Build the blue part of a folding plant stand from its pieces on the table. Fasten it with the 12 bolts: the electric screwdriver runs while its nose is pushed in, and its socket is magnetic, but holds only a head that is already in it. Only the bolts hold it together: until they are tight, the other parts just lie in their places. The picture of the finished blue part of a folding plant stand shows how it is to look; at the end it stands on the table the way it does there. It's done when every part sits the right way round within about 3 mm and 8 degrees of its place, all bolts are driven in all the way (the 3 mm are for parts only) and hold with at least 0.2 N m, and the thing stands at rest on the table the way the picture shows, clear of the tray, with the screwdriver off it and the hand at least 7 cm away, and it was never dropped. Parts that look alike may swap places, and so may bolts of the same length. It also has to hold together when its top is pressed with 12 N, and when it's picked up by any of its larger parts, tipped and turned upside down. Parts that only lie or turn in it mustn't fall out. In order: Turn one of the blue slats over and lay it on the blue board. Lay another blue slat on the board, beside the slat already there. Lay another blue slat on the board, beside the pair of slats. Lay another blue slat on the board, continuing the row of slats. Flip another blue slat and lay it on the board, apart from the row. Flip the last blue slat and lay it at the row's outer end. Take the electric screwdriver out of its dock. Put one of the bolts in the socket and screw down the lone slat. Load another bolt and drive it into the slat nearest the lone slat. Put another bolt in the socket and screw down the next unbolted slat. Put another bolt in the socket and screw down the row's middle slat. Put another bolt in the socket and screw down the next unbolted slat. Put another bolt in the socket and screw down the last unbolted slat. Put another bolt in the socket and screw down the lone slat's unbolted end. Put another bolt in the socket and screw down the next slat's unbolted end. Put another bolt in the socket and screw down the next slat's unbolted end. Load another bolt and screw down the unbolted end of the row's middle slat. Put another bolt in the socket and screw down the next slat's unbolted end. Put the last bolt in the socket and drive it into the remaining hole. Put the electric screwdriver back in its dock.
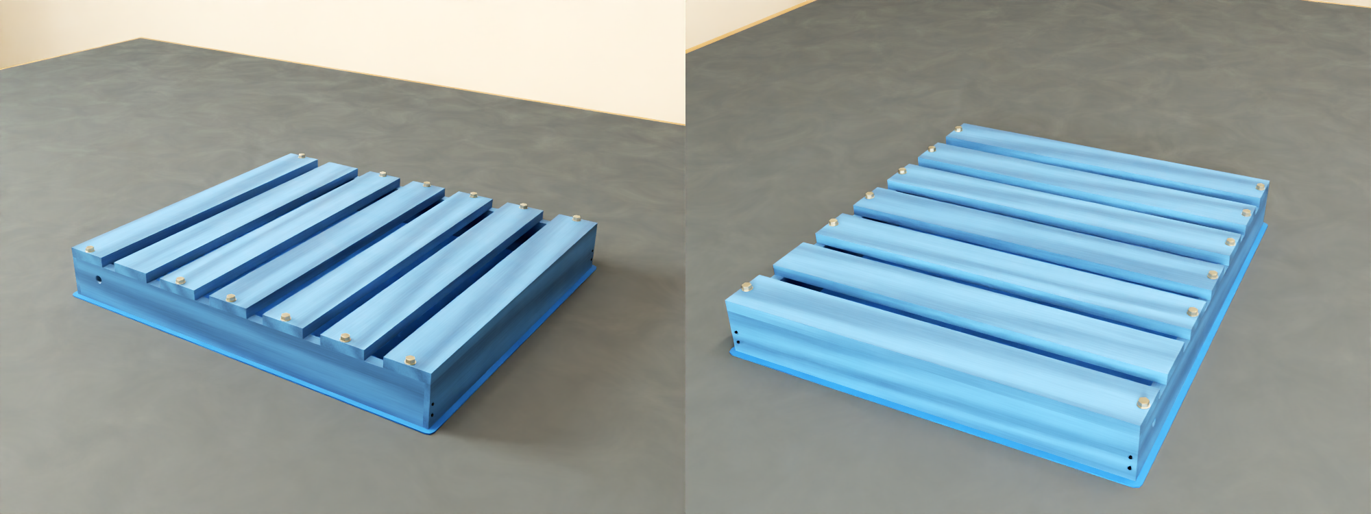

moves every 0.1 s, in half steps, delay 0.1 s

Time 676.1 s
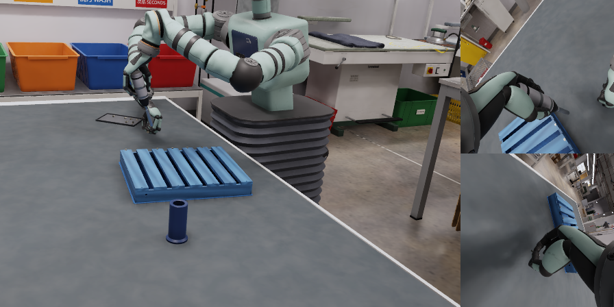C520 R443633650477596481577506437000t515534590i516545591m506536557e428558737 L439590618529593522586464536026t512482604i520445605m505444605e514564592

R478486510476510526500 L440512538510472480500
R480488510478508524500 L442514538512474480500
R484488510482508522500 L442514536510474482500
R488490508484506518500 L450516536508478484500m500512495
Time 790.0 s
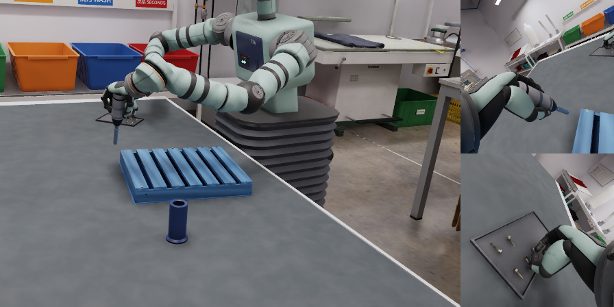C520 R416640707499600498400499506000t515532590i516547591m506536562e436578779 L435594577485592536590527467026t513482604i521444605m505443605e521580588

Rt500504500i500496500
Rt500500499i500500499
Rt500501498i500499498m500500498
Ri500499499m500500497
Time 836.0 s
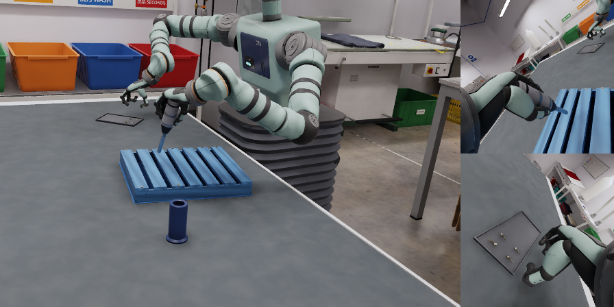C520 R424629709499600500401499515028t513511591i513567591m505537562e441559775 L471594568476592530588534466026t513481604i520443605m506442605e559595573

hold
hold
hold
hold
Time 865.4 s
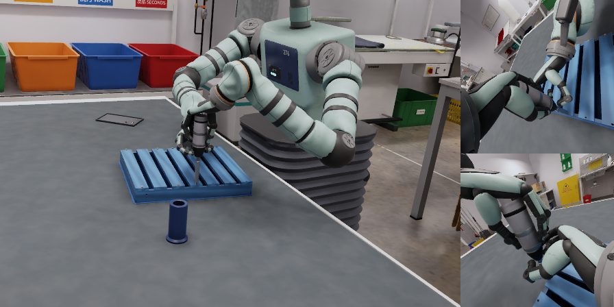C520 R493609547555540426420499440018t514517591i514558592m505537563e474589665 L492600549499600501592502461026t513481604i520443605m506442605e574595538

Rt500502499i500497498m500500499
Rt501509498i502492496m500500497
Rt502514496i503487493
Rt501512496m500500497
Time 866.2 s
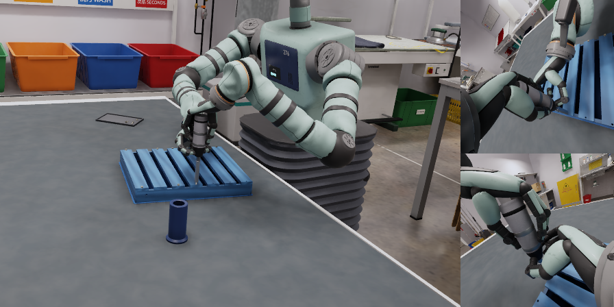C520 R493609547555540426420500440011t513523590i514555592m505537557e474589665 L492600549499600501592502461026t513481604i520443605m506442605e574595538

Rm500500497 Lt503474492
hold
Rm500500498
Rm500501498
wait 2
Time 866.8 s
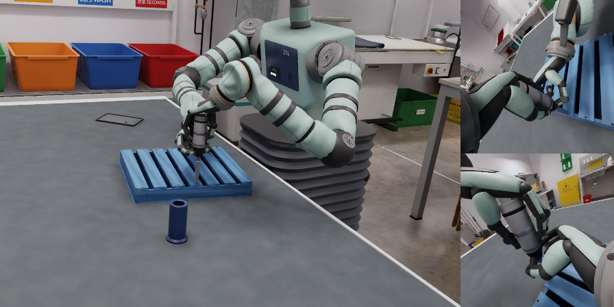C520 R493609547555540426420500440011t514523590i514555592m506538553e474589665 L492600549499600501592502461026t513481605i520443605m505442605e574595538

Lt502480495i498510497m499509497
Lt501493499i499504499m500503499
Lt500501500i500499500m500499500
L500498502t500501500i500499500
Lt500501500i500498500m500498500
Lt500502500i500498500m500498500
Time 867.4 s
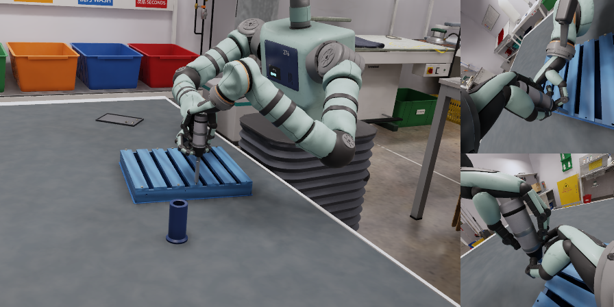C520 R493609547555540426420500440011t514523590i514555592m506538553e474589665 L491600549499600501592502461031t513484605i520441606m505440605e574595538

Lt500504500i500494500m500495500
Li500495500m500497500
Lt500501500i500497500
Lt500499500
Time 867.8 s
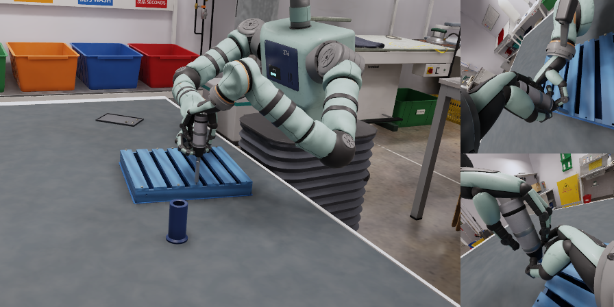C520 R493609547555540426420500440011t514523590i514555592m506538553e474589665 L492600549499600501592502461037t513486605i520436606m506437605e574595538

Rt501511495 L502496504
hold
L502494504t500499500
L500494504498500498500
L500496504496500496500
L502498504
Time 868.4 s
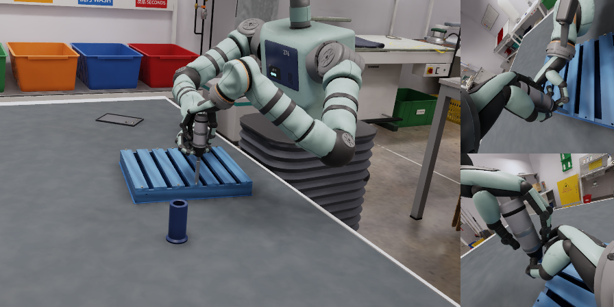C520 R493609547555540426420500440011t513523590i515555592m506538553e474590665 L491599549500600500592500461037t513486605i520436606m506437605e574594537

R502496504 L502502504
R502498504 L502504502
R502500502 L502506502
R502502502 L500508502
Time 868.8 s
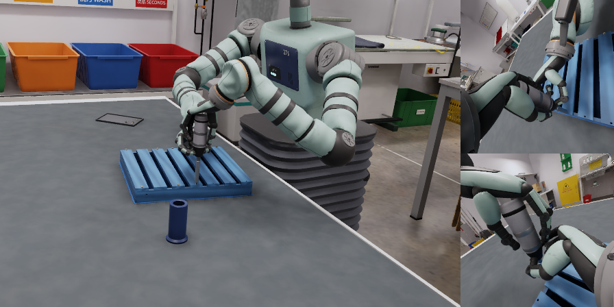C520 R493610547555540426420499440011t513523590i515555591m506538553e474590665 L492600549500600499592500461037t513485605i520436606m506437605e574594537

R500502502 L500508502
R500502502 Lt499499499
L500506502
R502500502 L500506500
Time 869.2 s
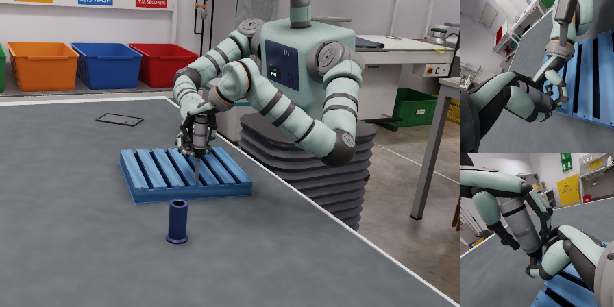C520 R493611547555540426420499440011t514523590i515555591m506538553e474590666 L492601549500600500592500461036t512485604i520436606m506437605e574595538

Li500504500m500503500
Lt500501501i500506500m500505500
Li500506500m500505500
Li500506500m500505500
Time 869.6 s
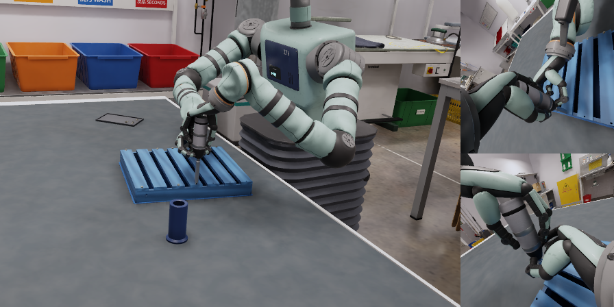C520 R493611547555540426420499440011t514523590i515555591m506538553e474590665 L492601549500600500592500461032t512486605i520441606m506441605e574595538

Lm500501500
L502504502t501489498i499505498m500504498
Lt502479495i498509497m499508497
Lt502474492i498513495m499512495
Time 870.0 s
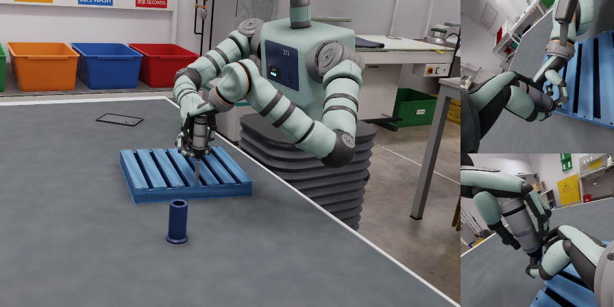C520 R493611547555540426420499440011t514523590i515555591m506538553e474590666 L492601549500600500592500461027t513482604i520443605m505442605e574595538

hold
Lt502476493i498514496m500513496
R500498502 L500504500
Lm500513495
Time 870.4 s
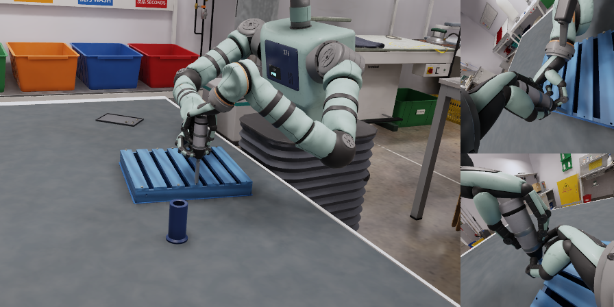C520 R493611547555540426420499440011t514523590i515555591m506538553e474590666 L492601549500600500592500461026t512481604i521443605m505443605e574595538

hold
R502498502
L502504502
R502498502
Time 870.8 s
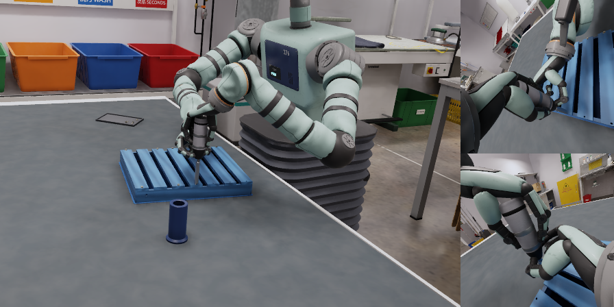C520 R493611547555540426420499440011t514523590i515555591m506538553e474591666 L492601549500600500592500461026t512482604i521444605m505443605e574595538

hold
R502498502 L500504500
hold
R502498502 L502504502
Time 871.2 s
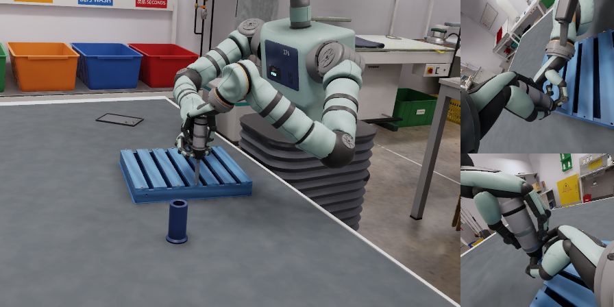C520 R493611547555540426420499440010t514523590i515555591m506538553e475591666 L491602549500600500592500461026t512482604i521444605m505443605e574595538

hold
R500498502
R500500502 L502504500
hold
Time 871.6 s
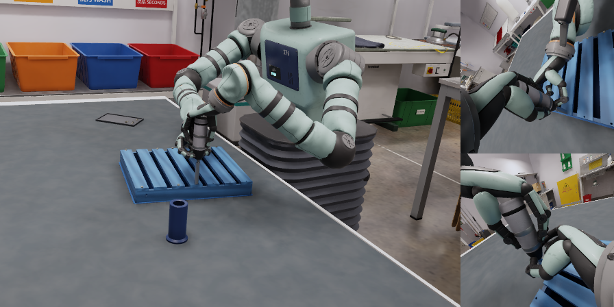C520 R493612547555540426420499440010t514523590i515555591m506538553e475591666 L492602549500600500592500461026t512482604i521443605m505443605e574595538

L502504502
hold
L500504502
L502506500
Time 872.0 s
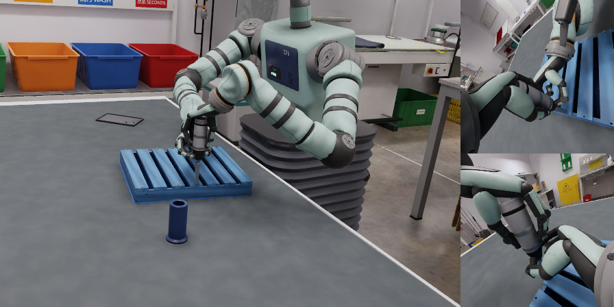C520 R493612547555540426420499440010t514523590i515555591m506538553e475591666 L491602549500600500592500461026t512482604i521444605m505443605e574596538

R502498502
R502498502
hold
hold
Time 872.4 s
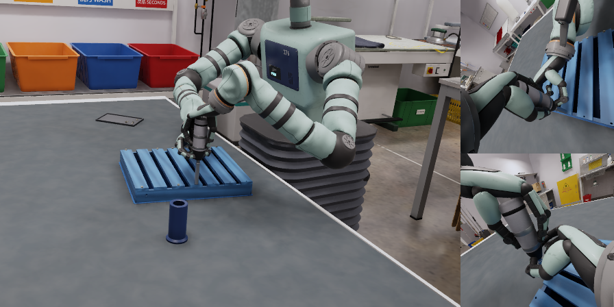C520 R493612547555540426420499440010t514523590i515555591m506538553e475591666 L492602549500600500592500461026t512482604i521444605m505443605e575596538

R500498502
hold
R502500502 L500506502
hold
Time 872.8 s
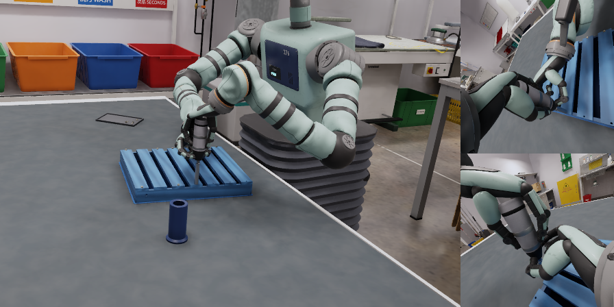C520 R493612547555540426420499440010t513523590i515555592m506538553e475591666 L491602549500600500592500461026t515482604i520443605m505443605e575596538

R502498502 L502504502t499476492
Lm500512495
hold
Rt501510496
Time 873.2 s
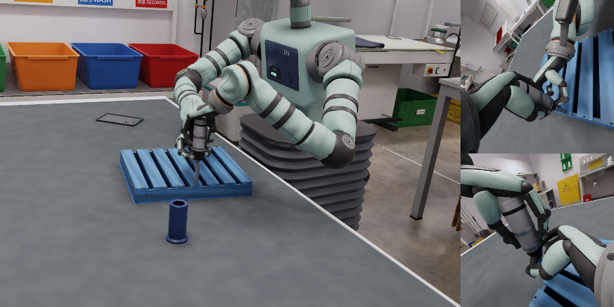C520 R493612547555540426420499440010t514523590i515555592m506538553e475591666 L491602549500600500592500461026t513481604i520443605m505443605e574596538

hold
hold
Lt500476492
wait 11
Lt500476493
hold
hold
hold
hold
hold
hold
hold
hold
hold
hold
Lt499476492
hold
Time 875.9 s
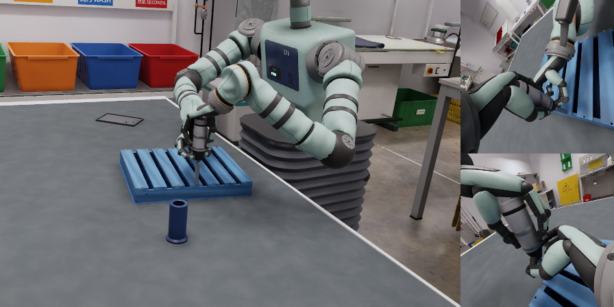C520 R493612547555540426420499440010t514523590i515555592m506538553e475591666 L491602549500600500592500461026t513482604i520443605m505443605e574596538

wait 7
Lt500476493
hold
hold
hold
hold
hold
hold
Ri503485492
hold
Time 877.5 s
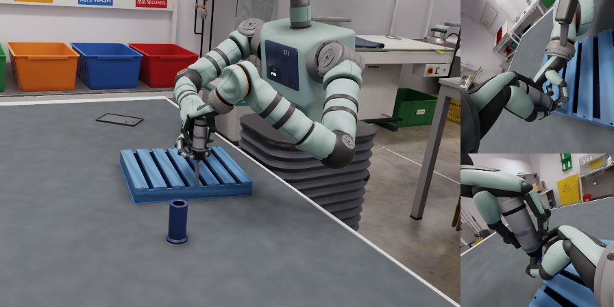C520 R493612547555540426420499440010t514523590i515555592m506538553e475591666 L491602549500600500592500461026t512482604i520444605m505443605e574596538

hold
hold
Lt501476492
hold
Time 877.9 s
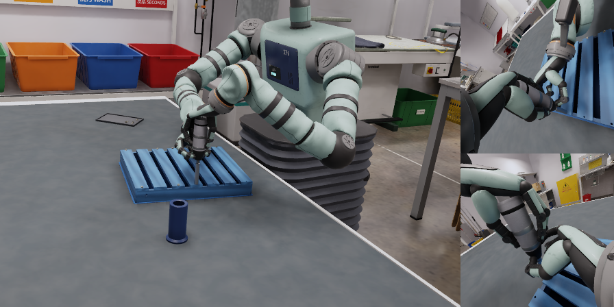C520 R493613547555540426420500440010t515523590i518555592m506538553e475591666 L492602549500600500592500461026t512482604i520444605m505443605e575596538

hold
hold
Rt501510496
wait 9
Rt501510496
hold
hold
hold
hold
hold
hold
Rt501510496
hold
hold
hold
hold
hold
hold
hold
R502494500t502510497 L502504500
R502492500t501505498i499492496 L502500500
Rt499500500i500500501 L502498500
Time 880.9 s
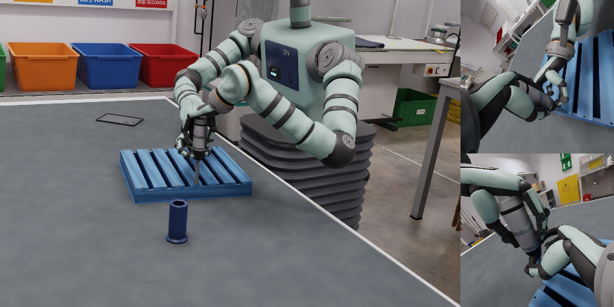C520 R493612547555540426420500440011t516523590i518554592m506538553e475591666 L492602549500600500592500461026t512481604i521444605m506443605e575595538

R502492504t499499500i500501500 L500498502
R498492506t500498500i501501500 L500496502
R494488512t500497500i501501499 L502498500500500500500
R486484522t500496500i501502499e478484516 L504500498502500502500
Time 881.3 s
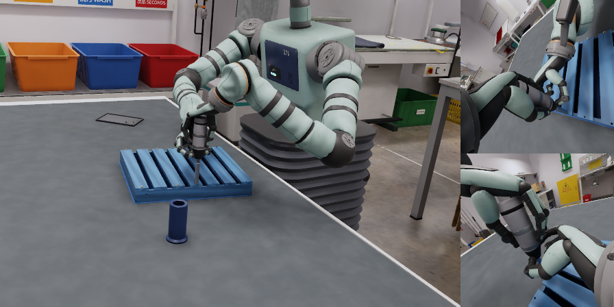C520 R492611548555540426420500440014t515521591i518558592m506538553e474591667 L491601549500600500592501461026t512482604i521444605m506443605e574595538

R480482530t498491500i499509499m500499504 L508500494504500504500
R480480532t497492500i496511499m500498506 L512502490510500508500
R484484526i497508500m500499506 L516504484516500512500t501476493
R490488518t499498500i497503500m500500505 L518506478518500514500e518532520
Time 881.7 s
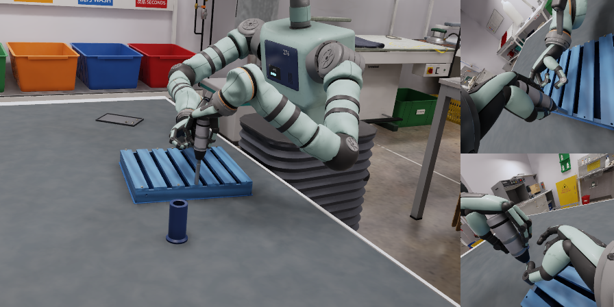C520 R487608554554540426420499440027t513512591i516567591m506536558e468588672 L493601547493599508592510461026t512482604i521444605m506443605e578598539

R494492510i497500500m500501504 L520506476520500516500
L520508476522500516500
L518508478520500514500
L514504482516500512500
